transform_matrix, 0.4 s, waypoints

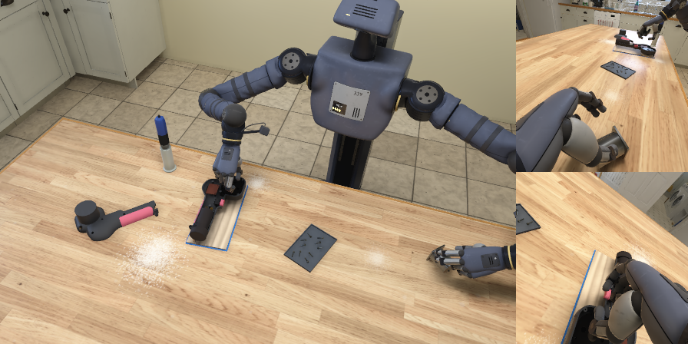R 509 -218 94, -5 10 -99, 99 14 -3, 14, tips 17 26 106, 17 68 108, 6 43 74, -10 41 66, -21 39 60. L 445 428 86, -42 -53 -74, -73 68 -7, 56, tips 15 -14 124, 23 -84 126, 6 -84 125, -10 -40 65, -21 -39 59. Base. Camera 1253 250 1016, -63 -33 -70, -47 88 0
right matrix: -0.138 0.989 -0.046 0.509 0.985 0.142 0.099 -0.218 0.104 -0.032 -0.994 0.094; gripper: 0.014; thumb: 0.017 0.026 0.106; index: 0.017 0.068 0.108; middle: 0.006 0.043 0.074; ring: -0.010 0.041 0.066; little: -0.021 0.039 0.060
left matrix: -0.534 -0.732 -0.424 0.445 -0.511 0.678 -0.528 0.428 0.673 -0.065 -0.736 0.086; gripper: 0.056; thumb: 0.015 -0.014 0.124; index: 0.023 -0.084 0.126; middle: 0.006 -0.084 0.125; ring: -0.010 -0.040 0.065; little: -0.021 -0.039 0.059
base: 0.000 0.000 0.000

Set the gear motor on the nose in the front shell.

right matrix: -0.138 0.989 -0.046 0.509 0.985 0.142 0.098 -0.218 0.104 -0.032 -0.994 0.094
left matrix: -0.371 -0.829 -0.419 0.431 -0.547 0.560 -0.623 0.442 0.751 -0.002 -0.661 0.084; gripper: 0.063; thumb: 0.015 -0.008 0.124; index: 0.023 -0.086 0.125; middle: 0.006 -0.086 0.125; ring: -0.010 -0.040 0.066; little: -0.021 -0.039 0.060
